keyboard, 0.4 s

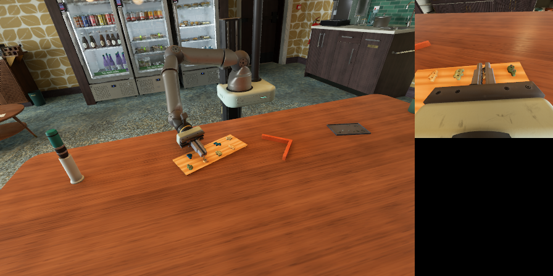R -56 483 670, 53 34 -78, -83 0 -56, 6. Base. Camera 522, -4 53 85, 100 8 0

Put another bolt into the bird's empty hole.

> f4 s2 x3
